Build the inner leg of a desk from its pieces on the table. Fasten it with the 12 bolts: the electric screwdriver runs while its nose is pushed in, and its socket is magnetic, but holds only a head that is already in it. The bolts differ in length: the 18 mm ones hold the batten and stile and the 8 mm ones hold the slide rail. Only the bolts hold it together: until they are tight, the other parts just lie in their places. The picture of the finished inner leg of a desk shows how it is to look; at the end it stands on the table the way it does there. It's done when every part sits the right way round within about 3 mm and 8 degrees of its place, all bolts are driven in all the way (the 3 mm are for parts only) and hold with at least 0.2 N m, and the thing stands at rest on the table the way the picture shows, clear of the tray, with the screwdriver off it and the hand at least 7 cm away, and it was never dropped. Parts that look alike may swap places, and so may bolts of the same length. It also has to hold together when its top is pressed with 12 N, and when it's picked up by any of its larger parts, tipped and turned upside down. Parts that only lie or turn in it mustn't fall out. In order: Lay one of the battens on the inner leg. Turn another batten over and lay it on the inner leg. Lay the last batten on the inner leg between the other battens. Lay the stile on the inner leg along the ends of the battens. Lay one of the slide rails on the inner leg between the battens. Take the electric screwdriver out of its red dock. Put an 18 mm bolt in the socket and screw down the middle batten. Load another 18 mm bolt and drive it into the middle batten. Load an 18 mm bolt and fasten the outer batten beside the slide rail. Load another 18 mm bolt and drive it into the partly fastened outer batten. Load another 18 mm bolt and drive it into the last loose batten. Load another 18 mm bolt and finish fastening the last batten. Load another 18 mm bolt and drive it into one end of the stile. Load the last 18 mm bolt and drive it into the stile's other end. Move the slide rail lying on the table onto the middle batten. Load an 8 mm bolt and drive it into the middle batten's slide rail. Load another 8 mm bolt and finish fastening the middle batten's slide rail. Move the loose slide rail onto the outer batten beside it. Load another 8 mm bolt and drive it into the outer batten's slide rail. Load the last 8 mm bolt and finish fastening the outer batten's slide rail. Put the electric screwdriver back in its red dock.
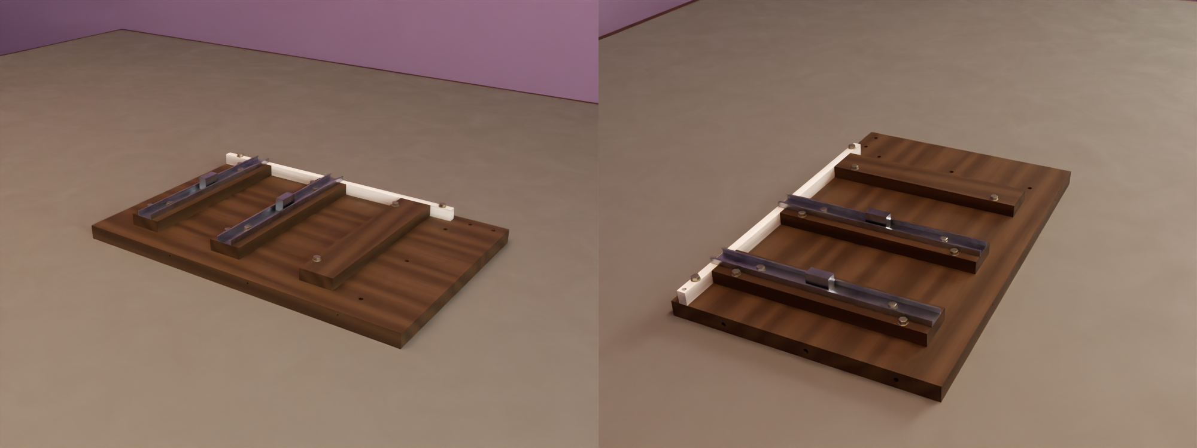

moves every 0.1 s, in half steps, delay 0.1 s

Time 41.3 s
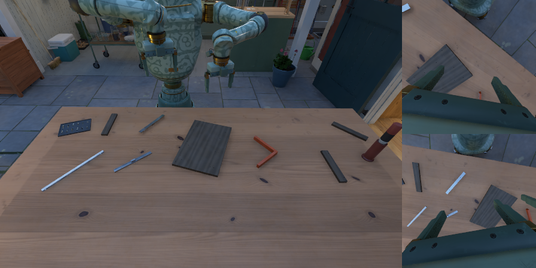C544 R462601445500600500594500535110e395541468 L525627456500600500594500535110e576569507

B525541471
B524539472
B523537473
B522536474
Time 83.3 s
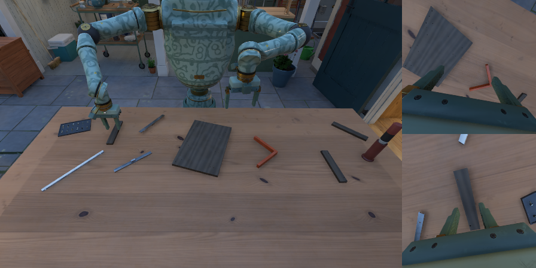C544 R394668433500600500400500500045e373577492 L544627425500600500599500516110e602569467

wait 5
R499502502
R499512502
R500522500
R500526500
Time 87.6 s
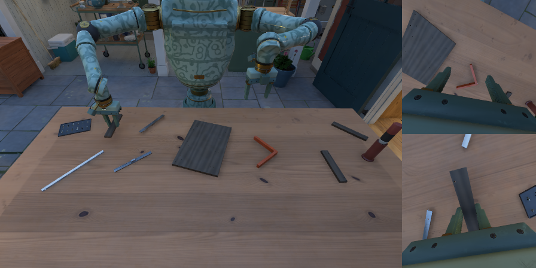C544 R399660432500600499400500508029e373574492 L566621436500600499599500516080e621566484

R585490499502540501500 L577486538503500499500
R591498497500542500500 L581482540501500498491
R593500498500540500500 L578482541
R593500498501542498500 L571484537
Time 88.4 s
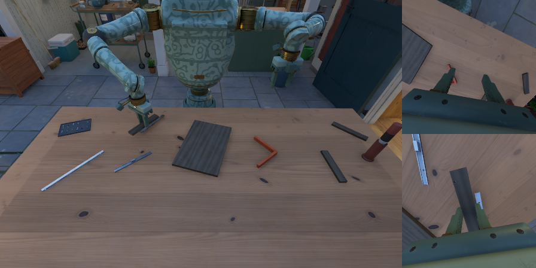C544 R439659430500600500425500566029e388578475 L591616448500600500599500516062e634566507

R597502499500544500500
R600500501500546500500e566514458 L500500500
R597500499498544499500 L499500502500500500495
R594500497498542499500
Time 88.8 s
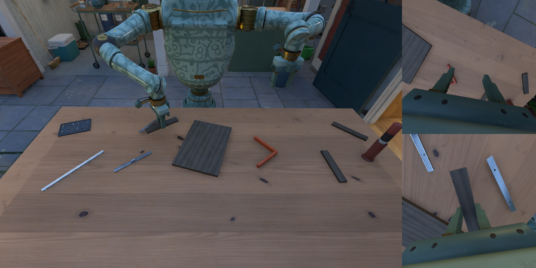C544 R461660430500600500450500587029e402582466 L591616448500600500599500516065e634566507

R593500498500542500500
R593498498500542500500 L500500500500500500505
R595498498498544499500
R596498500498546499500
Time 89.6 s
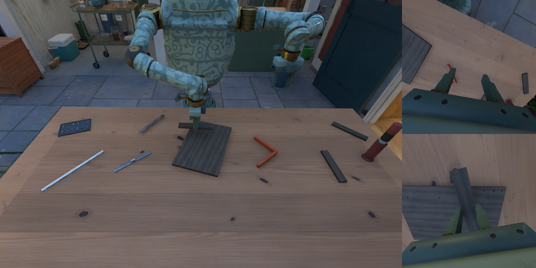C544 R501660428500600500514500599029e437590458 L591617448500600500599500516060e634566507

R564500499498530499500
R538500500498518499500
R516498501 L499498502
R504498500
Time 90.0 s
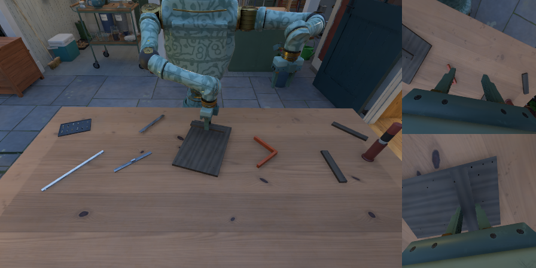C544 R511660428500600500529500596029e447591459 L591617448500600500599500516060e634566507

R500498500500500500500
hold
hold
hold
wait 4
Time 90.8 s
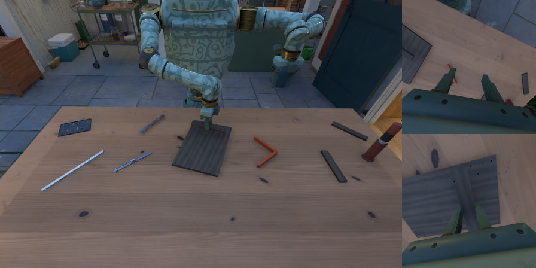C544 R511660428500600500529500596029e447591459 L591616448500600500599500516060e634566507

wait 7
R500502500
R500512500
R499524502
R499534502
R500536500499502497500
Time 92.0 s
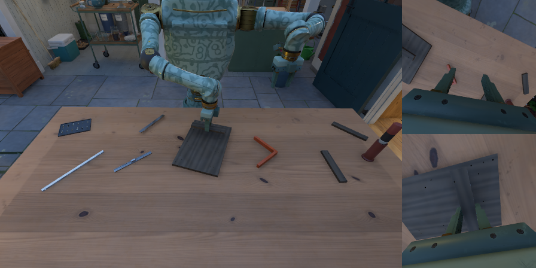C544 R511664428500600500529500596029e448594460 L591616448500600500599500516060e634566507

R500528500
R499520502
R500514500
R500508500
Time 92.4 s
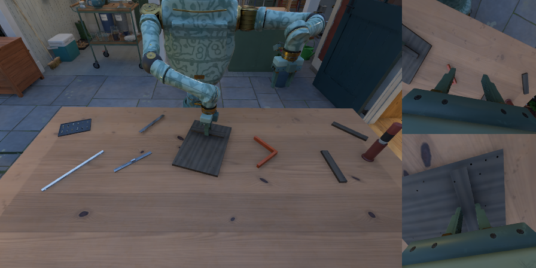C544 R511670428501600500530500595029e449597461 L591616448500600500599500516060e634566507

R499504502
R499500502
hold
hold
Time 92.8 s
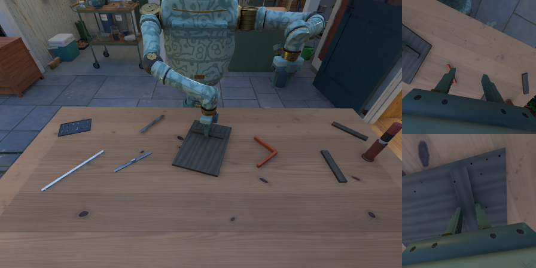C544 R511671428501600500530500595029e449597461 L591616448500600500599500516060e634566507

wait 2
R499500502
hold
R499502502
R501502503
R501502503
hold
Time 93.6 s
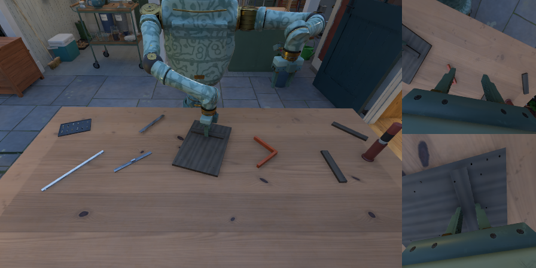C544 R511671428500600499530500595029e449597461 L591616448500600500599500516060e634566507

hold
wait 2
R499502502501500498515
R499502502501500498513
R500500500
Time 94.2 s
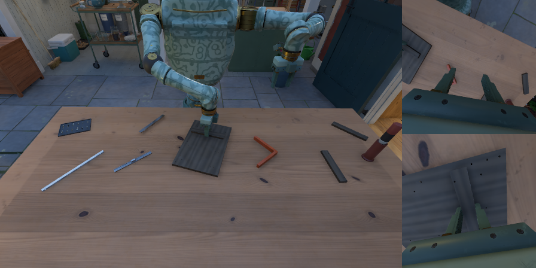C544 R511671428500600500529500596043e449598462 L591617448500600500599500516060e634566507

hold
R500496500
R500490500
R499480502500500500509
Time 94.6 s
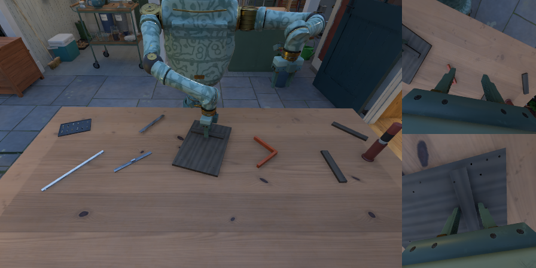C544 R511671428501600500530500595042e448597461 L591616448500600500599500516060e634566507

R499468502
R497460501500500500511
R497458501
R501464503
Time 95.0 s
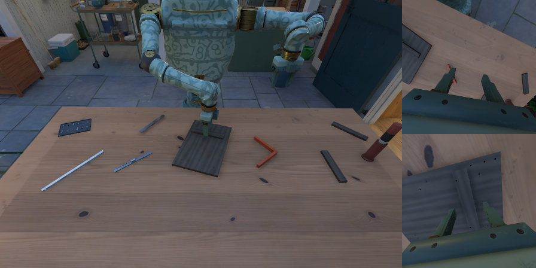C544 R511664428501600500530500595062e446593460 L591616448500600500599500516060e634566507

R501478503
hold
hold
hold
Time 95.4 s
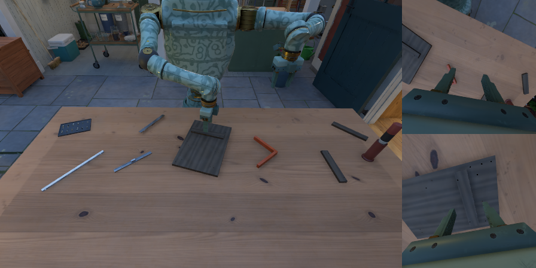C544 R511660428501600500530500595062e446591459 L591616448500600500599500516060e634566507

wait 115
B500501500
B501506500
B503515500
B504523500
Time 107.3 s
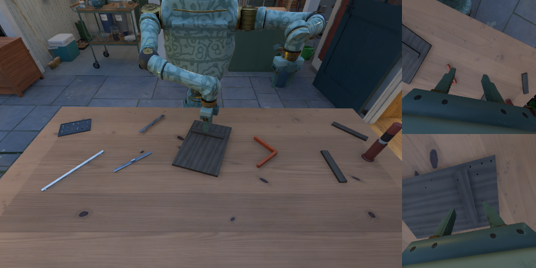C544 R512660428501600500530500595062e449591458 L592616448500600500599500516060e637566506

B506531500
B507538500
B508545500
B509550500
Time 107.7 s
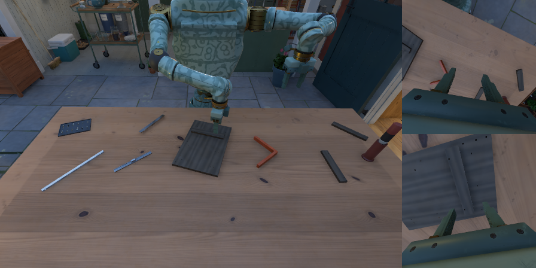C544 R527660425501600500530500595062e465591455 L607616445500600500599500516060e653566503

B510554500
B510557500
B511559500
B511560501
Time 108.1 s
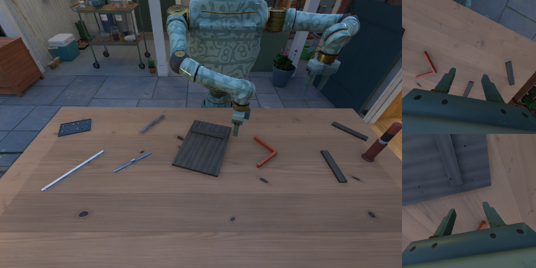C544 R551660421501600500530500595062e489591451 L631616441500600500599500516060e677566499

B510559501
B510556500
R499498502 B510552500
B509547500
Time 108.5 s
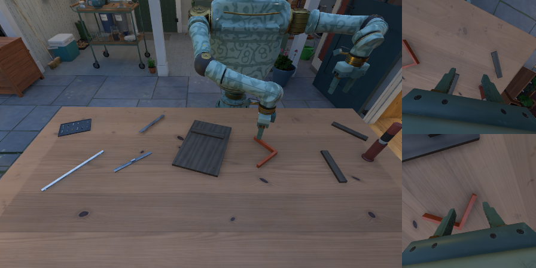C544 R576660416501600500530500596062e514591446 L656617437500600500599500516060e702566494

B507542500
B506535500
B505527500
B504519500
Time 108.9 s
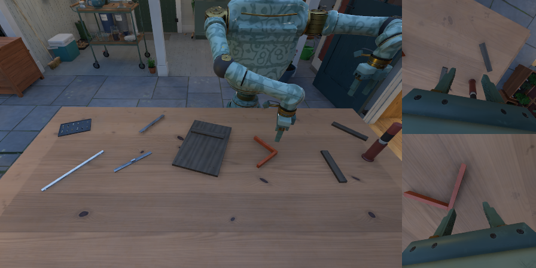C544 R593660413501600500530500596062e529591444 L674617434500600500599500516060e717566492

B502510500
hold
hold
hold
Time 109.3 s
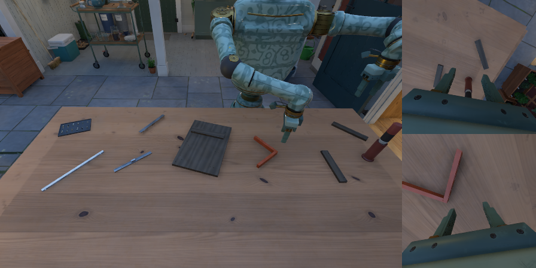C544 R597660412501600500530500596062e532591443 L677616433500600500599500516060e720566491

hold
hold
hold
hold
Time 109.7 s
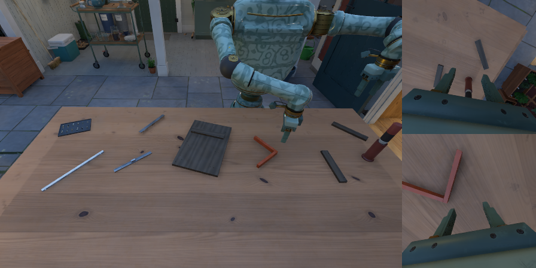C544 R597660412501600500530500596062e532591443 L677617433500600500599500516060e720566491

hold
hold
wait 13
B501501500
B502502500
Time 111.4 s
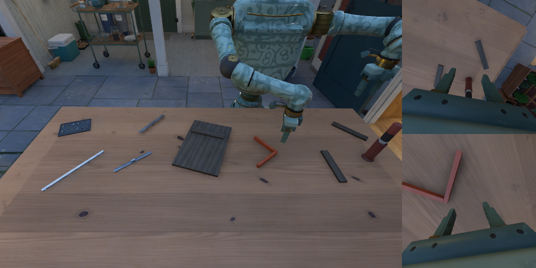C544 R597660412501600500530500596062e532591443 L677616433500600500599500516060e720566491

hold
hold
hold
hold
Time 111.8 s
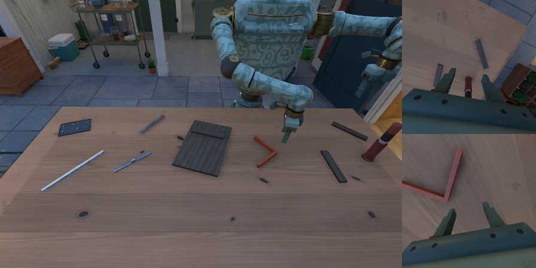C544 R597660412501600500530500596062e532591443 L677616432500600500599500516060e720566491

hold
hold
hold
hold
hold
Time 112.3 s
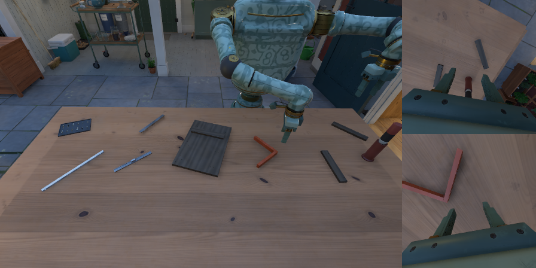C544 R597660412501600500530500596062e532591443 L677616432500600500599500516060e720566491

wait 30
R489494503 L494504494
R475488506 L487512483503502499500
R456478510 L475526464504504500500
R438470516 L465540446504506500500
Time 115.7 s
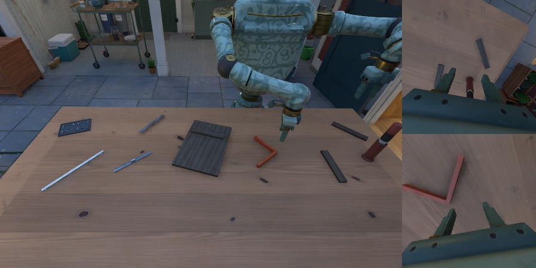C544 R592658413501600500530500596062e526590442 L675620428500600502599500514060e718567485

R422462520 L460546435504506500500
R412456521502500501503 L459548433506506499500
R410456520 L458550432507508500500
R414458522502500501496 L456552431506508501500
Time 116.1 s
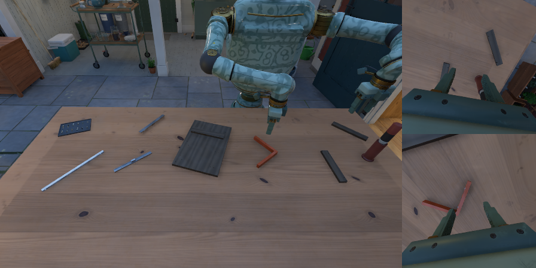C544 R575649417501600500530500596065e506585443 L666630414500600507600499509060e708571468

R416458521 L455552428504508500500
R415454523 L455552425504508500500
R415456523 L453550427504506500500
R416458521 L456548431504506500500
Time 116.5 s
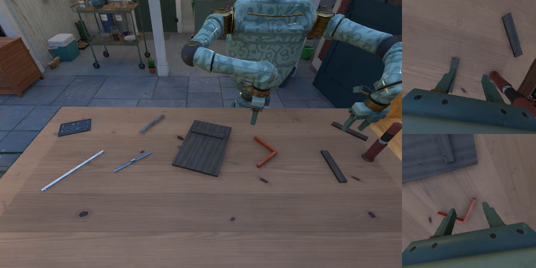C544 R557640422501600500530500596061e488579449 L656642398500599513600499504060e691577453

R415458520 L460548431504506500500
R413456519 L462548432503508502500
R415456520 L465540446502506501500
R417456520 L475526461500504500500
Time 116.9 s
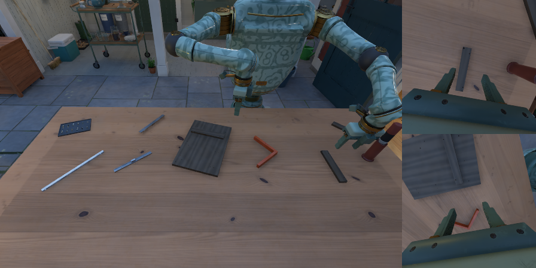C544 R538631426501600500530500596061e473573459 L648651384500598518600500499060e667584443

R418456522 L488514478
R415456523
R418456522 L499500497498500499500
R422458520
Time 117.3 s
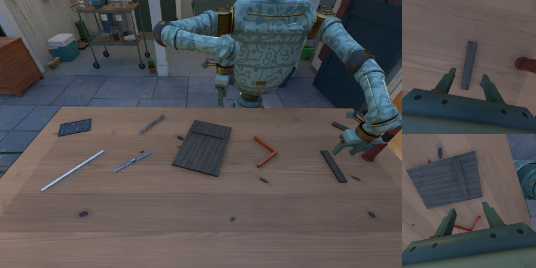C544 R521621431501600500529500596061e461568473 L646653382500598518600500498060e659585441

R437468515
R456478510501500503500
R475486506
hold
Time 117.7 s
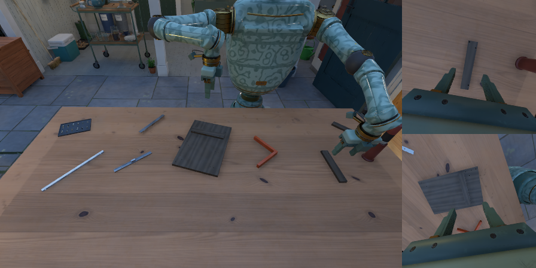C544 R511616434500600500529500596061e456565481 L646653381500598517600500498060e659585441

hold
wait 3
R499500502
hold
hold
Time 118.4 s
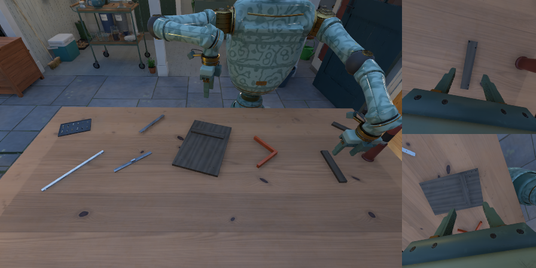C544 R510616434500600500530500596061e456565482 L646653381500598517600500498060e659585441

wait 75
L500504504498500499497
L501516514494498499507
L501532529488496500490
R502498501 L501550545483496501500
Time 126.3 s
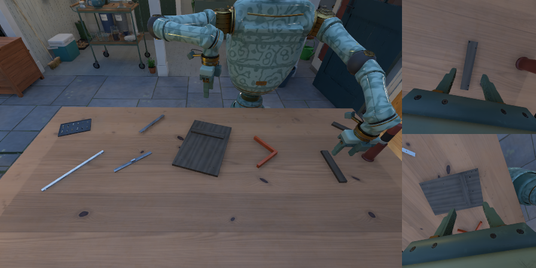C544 R510616434500600500530500596061e456565482 L646656383501599514600499499057e668587444

L498556553480496502488
L498546546483496501500
L500528531489496503500
L501512514
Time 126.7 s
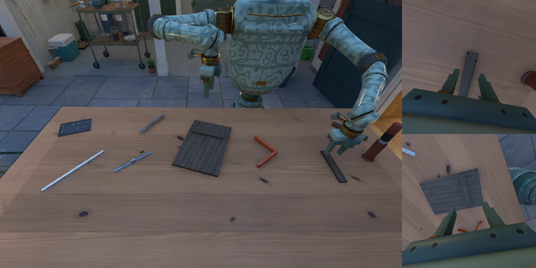C544 R510616434500600500530500596061e456565482 L646666393501600501600499502045e683591451

hold
L499500502
hold
hold
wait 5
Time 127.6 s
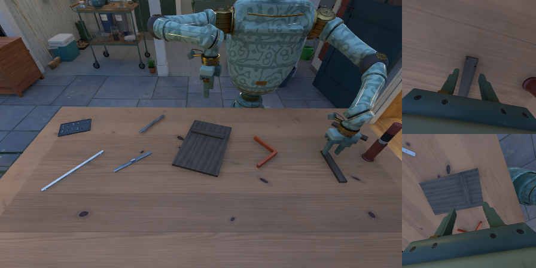C544 R510616434500600500530500596061e456565482 L646667394500600500600500503045e683591452

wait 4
L500506500
L500518500
L502526501
L502528501
L499522502
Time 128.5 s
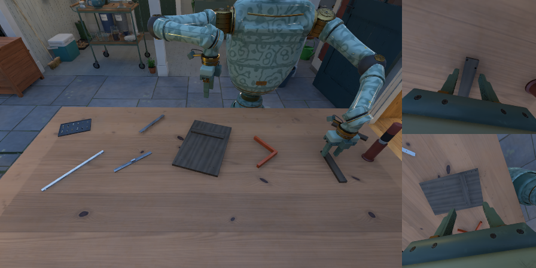C544 R510616434500600500530500596061e456565482 L646672394500600500600500503045e682594452

L499512502498500499460
L499502502498500499460
L499498502500500500466
L500498500
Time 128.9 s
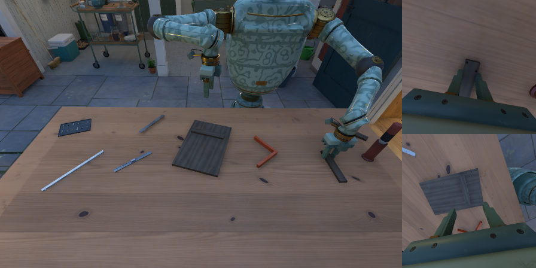C544 R510616434500600500530500596061e456565482 L646674394500600500600500503029e681595452

Le499492497
hold
hold
hold
